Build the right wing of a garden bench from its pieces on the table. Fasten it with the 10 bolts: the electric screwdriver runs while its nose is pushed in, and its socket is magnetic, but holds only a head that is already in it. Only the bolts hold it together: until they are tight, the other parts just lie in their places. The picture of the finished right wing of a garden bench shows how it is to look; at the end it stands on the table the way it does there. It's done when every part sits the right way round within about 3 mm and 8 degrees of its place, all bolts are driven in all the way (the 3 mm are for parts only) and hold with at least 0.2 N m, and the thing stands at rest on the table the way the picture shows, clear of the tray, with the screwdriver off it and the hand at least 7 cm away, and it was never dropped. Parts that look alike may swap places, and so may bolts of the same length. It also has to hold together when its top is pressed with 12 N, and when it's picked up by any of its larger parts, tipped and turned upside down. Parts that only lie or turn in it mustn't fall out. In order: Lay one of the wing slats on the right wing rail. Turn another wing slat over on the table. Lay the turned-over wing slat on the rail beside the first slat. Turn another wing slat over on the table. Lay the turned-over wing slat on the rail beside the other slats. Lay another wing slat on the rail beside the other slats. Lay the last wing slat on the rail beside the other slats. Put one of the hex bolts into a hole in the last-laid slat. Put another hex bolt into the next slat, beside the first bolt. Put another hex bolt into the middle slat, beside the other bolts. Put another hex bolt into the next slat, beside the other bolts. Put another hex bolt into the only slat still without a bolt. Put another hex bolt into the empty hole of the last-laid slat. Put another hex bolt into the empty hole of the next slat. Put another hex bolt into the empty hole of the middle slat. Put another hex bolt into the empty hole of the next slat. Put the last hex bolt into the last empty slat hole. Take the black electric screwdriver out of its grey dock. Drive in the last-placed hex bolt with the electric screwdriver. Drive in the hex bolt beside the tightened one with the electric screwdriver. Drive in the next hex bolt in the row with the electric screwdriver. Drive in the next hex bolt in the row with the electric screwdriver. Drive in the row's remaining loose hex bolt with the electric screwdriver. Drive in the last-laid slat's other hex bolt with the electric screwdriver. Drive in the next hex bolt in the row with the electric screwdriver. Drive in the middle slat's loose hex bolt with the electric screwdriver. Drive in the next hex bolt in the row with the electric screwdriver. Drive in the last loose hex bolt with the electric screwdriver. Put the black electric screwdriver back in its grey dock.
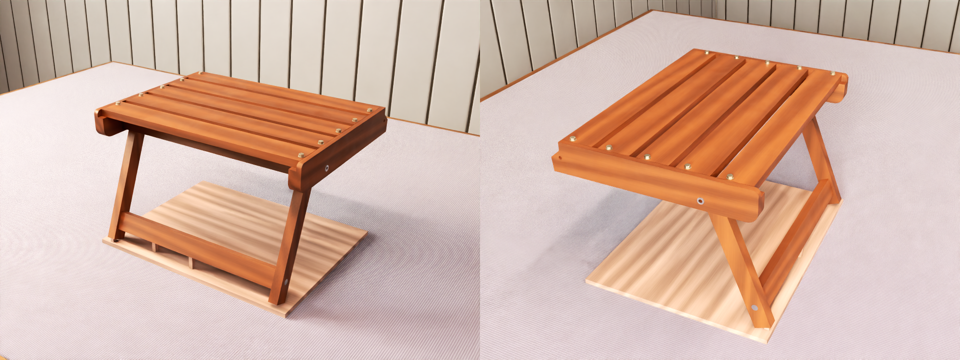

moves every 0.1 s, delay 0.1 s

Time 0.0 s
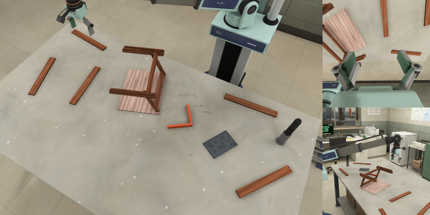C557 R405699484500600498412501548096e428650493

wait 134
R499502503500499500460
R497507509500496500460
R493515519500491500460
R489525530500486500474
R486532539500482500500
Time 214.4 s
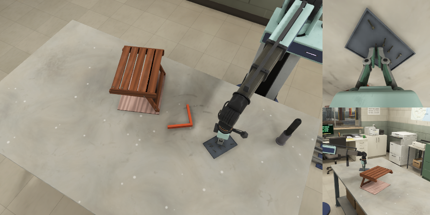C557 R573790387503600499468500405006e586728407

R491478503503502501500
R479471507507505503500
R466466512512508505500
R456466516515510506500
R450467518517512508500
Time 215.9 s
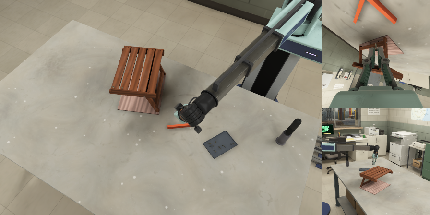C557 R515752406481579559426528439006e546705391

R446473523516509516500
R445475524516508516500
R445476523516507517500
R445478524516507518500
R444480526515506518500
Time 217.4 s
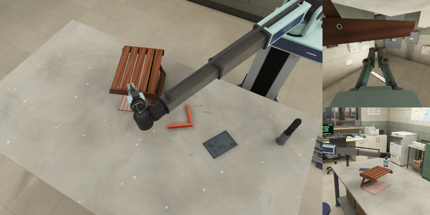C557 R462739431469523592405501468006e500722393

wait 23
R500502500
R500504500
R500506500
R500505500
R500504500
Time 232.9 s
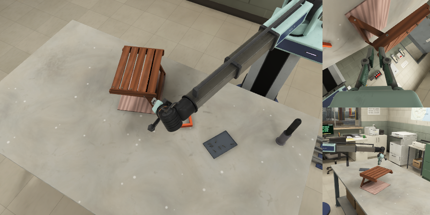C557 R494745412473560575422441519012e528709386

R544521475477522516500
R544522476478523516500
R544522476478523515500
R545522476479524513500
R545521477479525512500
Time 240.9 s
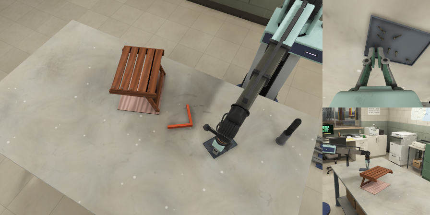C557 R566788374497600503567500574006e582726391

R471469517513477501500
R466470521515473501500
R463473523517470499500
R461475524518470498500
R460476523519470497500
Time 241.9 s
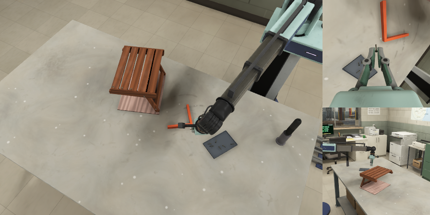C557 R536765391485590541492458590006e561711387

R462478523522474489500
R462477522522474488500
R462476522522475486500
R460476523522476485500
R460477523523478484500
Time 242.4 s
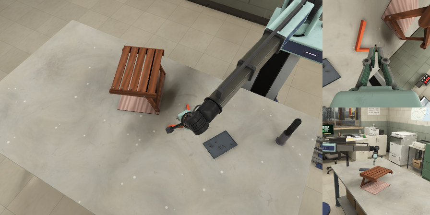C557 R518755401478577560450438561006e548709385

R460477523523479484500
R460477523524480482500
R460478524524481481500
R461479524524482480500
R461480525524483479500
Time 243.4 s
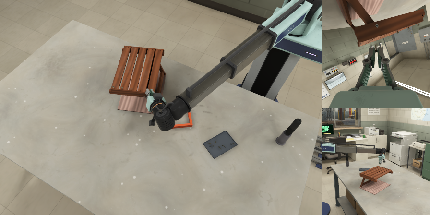C557 R483737423470537588406474479006e519713389

R477504516516494485500
R486508510510497490500
R493511505505498495500
R498509501
hold
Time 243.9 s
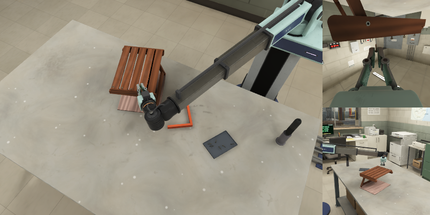C557 R473738430468524592405500468006e511721393

hold
hold
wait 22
R500501500
R500504500
R500506499
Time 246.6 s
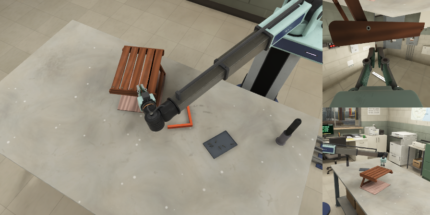C557 R473739430468524592406500467006e511722393

R500506499
R500504500
hold
R500501500
R500501500
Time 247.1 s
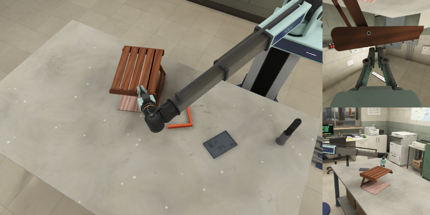C557 R473741430468524592406500467006e511724393

hold
R500502500
R500503500
R500503500
R500503500
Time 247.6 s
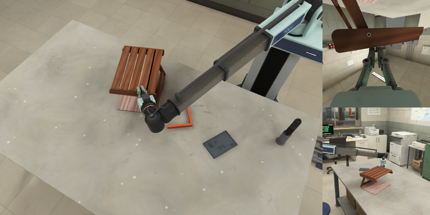C557 R473742430468524592406500467006e511725393

hold
hold
hold
hold
hold
hold
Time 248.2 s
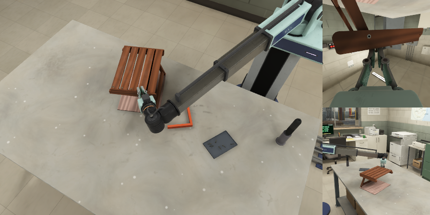C557 R473743430468524592406500467006e511725393

hold
hold
hold
R500500500500500500514
R500500500500500500506
hold
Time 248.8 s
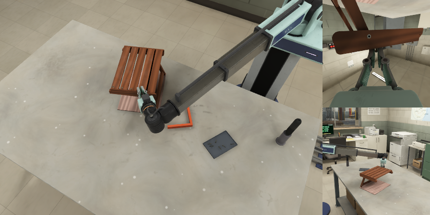C557 R473743430468524592406500467006e511725393

hold
hold
hold
hold
hold
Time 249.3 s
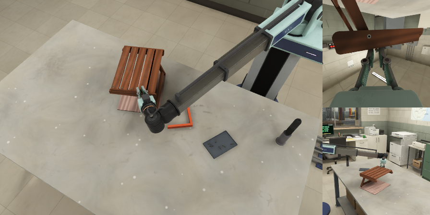C557 R473743430468524592406500467012e511725393

hold
hold
hold
hold
hold
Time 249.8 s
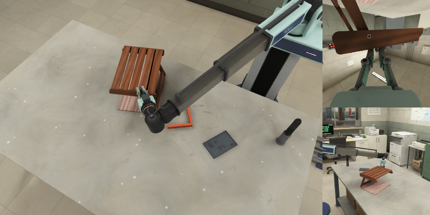C557 R473743430468524592406500467012e511725393

hold
hold
hold
hold
hold
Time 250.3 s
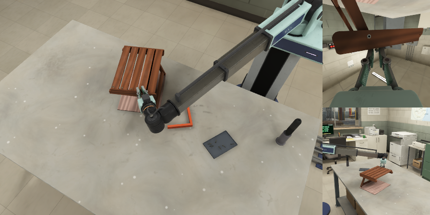C557 R473743430468524592406500467012e511725393

hold
hold
hold
hold
hold
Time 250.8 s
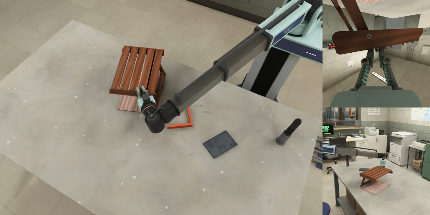C557 R473743430468524592406500467012e511725393

hold
hold
hold
hold
hold
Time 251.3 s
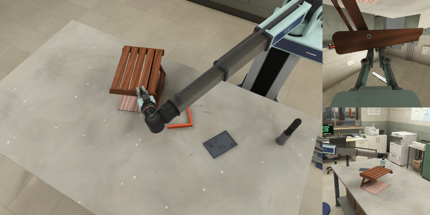C557 R473743430468524592406500467012e511725393

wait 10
R500497500
R500490500500500501500
R503484498497501504500
R511483493491504511500
R519487488485507519500
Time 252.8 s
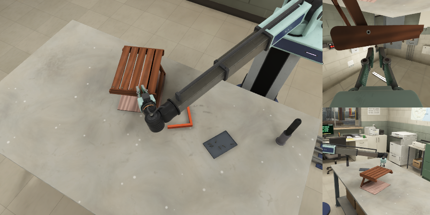C557 R473740430468524592405498467012e511723393

R526494484480509525500
R530499482478511528500
R531503481477513529500
R531507482477515528500
R531511482477517528500
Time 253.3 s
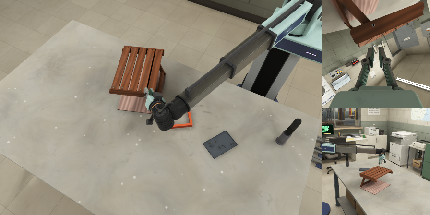C557 R484737423470539587410457488012e521713389

R531512482477518527500
R531513483477519527500
R530513484477521526500
R531514484477522525500
R532515484478523524500
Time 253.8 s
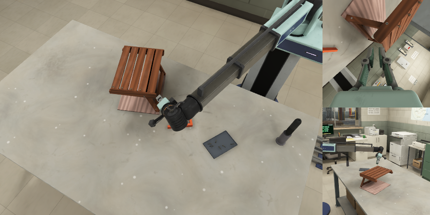C557 R498742415473556578439427532012e532708387

R533516484478524523500
R532517485479525522500
R532517485479526522500
R532518486480527521500
R532518487480529519500
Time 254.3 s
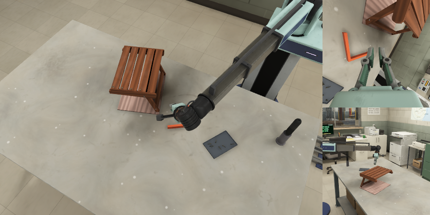C557 R513749408478572566486431570012e543707387

R531519488480530518500
R531519488480530517500
R531519488481531516500
R532519487481532515500
R531520488482533514500
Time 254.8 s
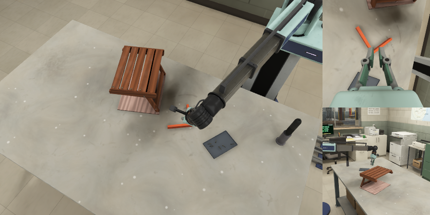C557 R527758402484584551539457582012e554708390

R531520488482534513500
R532520489483534511500
R532520488483535509500
R532520488484535508500
R532519487484536507500
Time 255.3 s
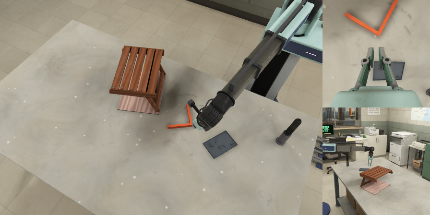C557 R542766397490593535582488556012e564711395

R531519486485536506500
R531519486485537505500
R531520487486537503500
R531521487487536502500
R529522488488533500500
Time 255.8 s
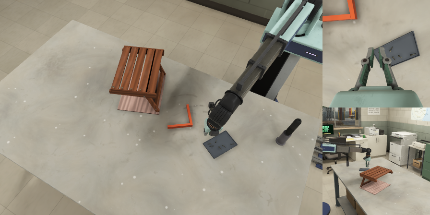C557 R556775391496598517600503503012e574716399

R525522489490528499500
R519522493492522499500
R511519496496513499500
R504515498498506500500
hold
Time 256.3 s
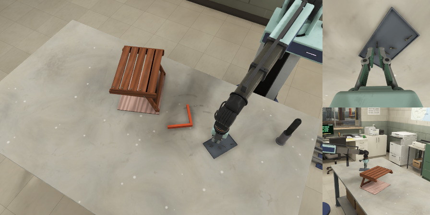C557 R567785387501600504593500463012e581723403

hold
hold
hold
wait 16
R500502500
R500505500500499500500
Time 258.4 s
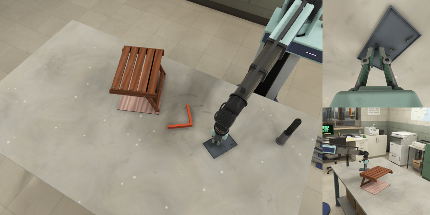C557 R567787386501600503592500461012e581725403

R500507500
R500507499500499500500
R500506499500499500500
hold
R500502500
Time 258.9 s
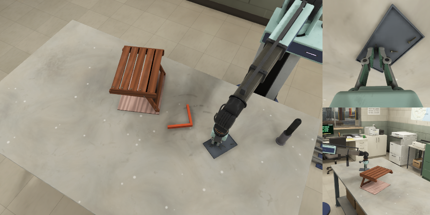C557 R567790386501600503593500463012e581727403

hold
R500500500500500500497
R500500500500500500507
R500500500500500500490
R500500500500500500491
hold
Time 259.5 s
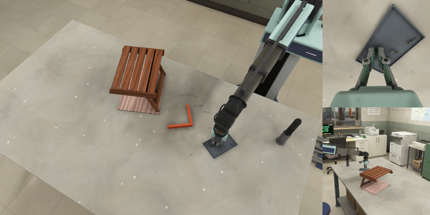C557 R567790386501600503593500463009e581728402

hold
hold
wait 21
R500497500
R500490500500499500500
R497481502502494500500
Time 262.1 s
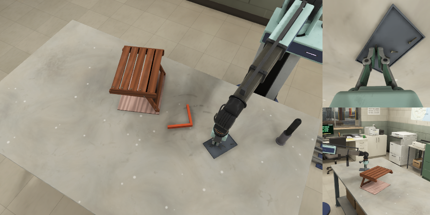C557 R567790386501600503593500463006e581727403

R490474506505484501500
R483471509509474501500
R478473512512467501500
R475476512513464500500
R474479513514463498500
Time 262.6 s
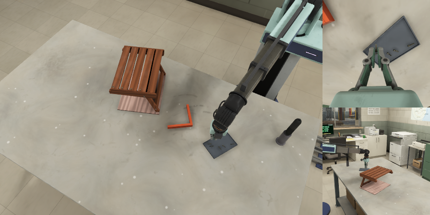C557 R562779389498599512599503490006e578719401

R474480512515463497500
R474480512515463496500
R473481513516463495500
R472481513516464493500
R472481513517464491500
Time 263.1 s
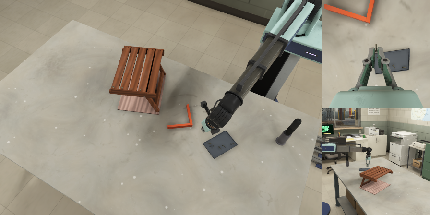C557 R550770395490595529588495547006e572713396

R472480513518465490500
R472480514518466489500
R471481514519467488500
R470481514519467487500
R470481514520468486500
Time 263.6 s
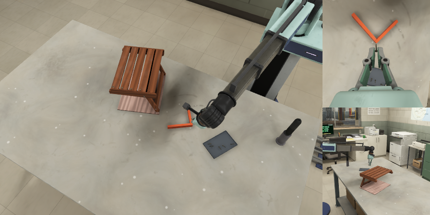C557 R537761401483587546549467581006e563709393

R470481515520468485500
R470481515521469484500
R470481515521471482500
R470481515522472481500
R469481516522473480500
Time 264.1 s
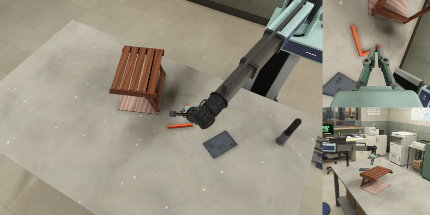C557 R523753407475576561496437577006e554708390

R469482516523474479500
R470482516523475479500
R471483515523476478500
R472483515524477477500
R473484514525478475500
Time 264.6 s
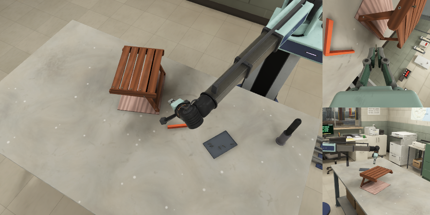C557 R510746414470563572452425546006e544708390

R473485514525480475500
R473486514525481474500
R472487515525483473500
R473488515526484473500
R475490514526485473500
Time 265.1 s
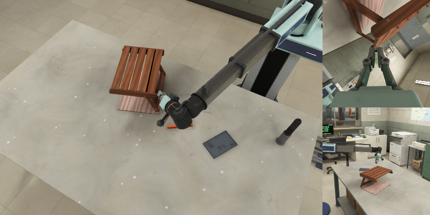C557 R497738421465544583416447493006e535711391

R477493513525487473500
R480498512523489475500
R483504510519492479500
R487508508514495484500
R492511505508497491500
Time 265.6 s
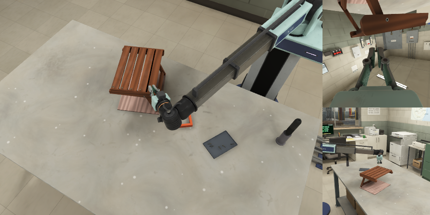C557 R487736427462527589407491464006e527717392

R496511503
R499507501501499499500
hold
hold
hold
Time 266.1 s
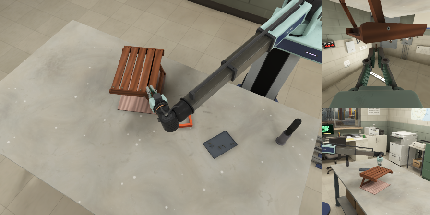C557 R484740428462524589408501460006e525722393

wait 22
R500502500
R500505500
R499505501
R499504501
R500502501
R501502500
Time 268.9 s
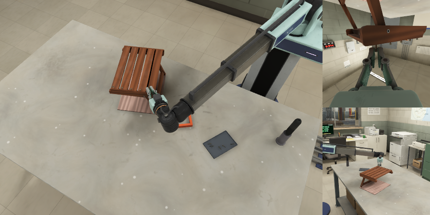C557 R484741429462524589408501460006e525724393

hold
R500502500
R500502500
R500503500
R500503500
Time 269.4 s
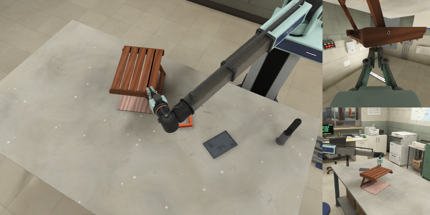C557 R484742429462524589408501460006e525724393

R500503500
hold
hold
hold
hold
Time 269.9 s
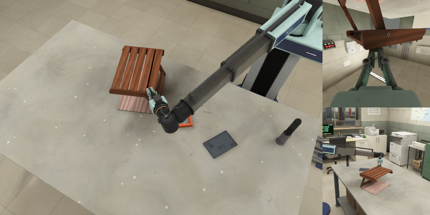C557 R484743429462524589408501460006e525725393

hold
hold
hold
hold
hold
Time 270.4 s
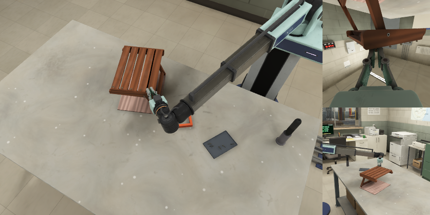C557 R484743429462524589408501460006e525725393

R500501501500500500514
R500501501500500500506
hold
R500500500
hold
hold
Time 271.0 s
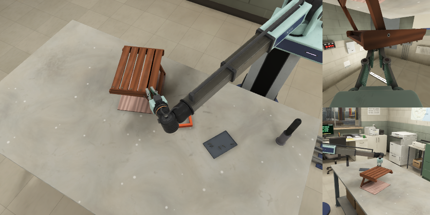C557 R484743429462524589408501460012e525725394

hold
hold
hold
hold
hold
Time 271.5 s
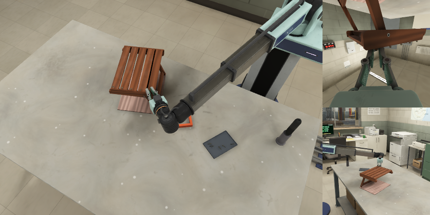C557 R484743429462524589408501460012e525725393

hold
hold
hold
hold
hold
